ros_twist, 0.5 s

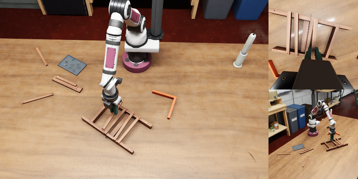R 373 -90 72, 1 0 -100, -44 -90 0, 12. Camera 903 62 1084, -55 -5 -84, -6 100 -3

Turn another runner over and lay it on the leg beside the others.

twist: {linear: {x: 0.003, y: -0.010, z: -0.036}, angular: {x: 0.00, y: 0.00, z: -0.06}}
gripper: {position: 0.009}
